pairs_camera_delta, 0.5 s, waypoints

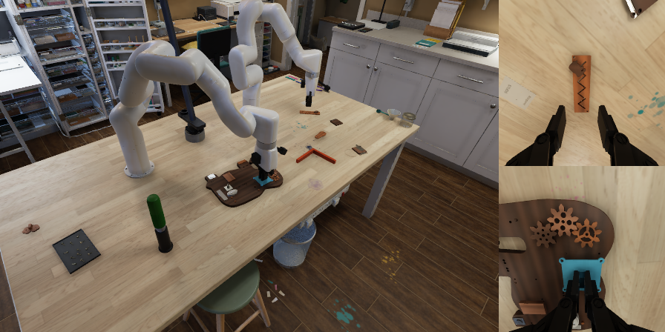R 57 33 1171, -4 77 64, 58 54 -61, 7. L 344 -379 1660, 0 78 63, -14 62 -77, 46. Camera 826, 2 -78 -63

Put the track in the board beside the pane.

R: position x=+1 y=+4 z=+5 rotation rx=+0.1 ry=+0.0 rz=-0.1 grip=-7 | L: position x=+0 y=+0 z=+0 rotation rx=+0.1 ry=+0.3 rz=+0.1
